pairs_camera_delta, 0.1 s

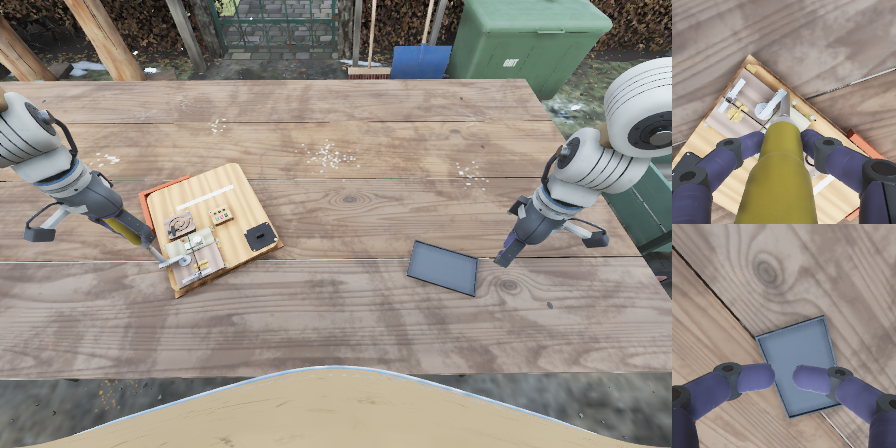R 319 53 539, 0 55 84, -64 64 -42, 11, tips 0 -14 130, 0 13 131. L -369 21 519, 2 54 84, -95 -24 17, 22, tips 0 18 145, 0 -20 146. Base. Head 0 57. Camera 598, 0 -54 -84

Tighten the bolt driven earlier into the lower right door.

R: grip=-1 index index_x=+0 index_y=+0 index_z=+0 | L: position x=+0 y=+0 z=+0 rotation rx=-0.1 ry=-3.8 rz=-5.9 grip=-15 thumb thumb_x=+0 thumb_y=-31 thumb_z=-17 index index_x=+0 index_y=+44 index_z=-28
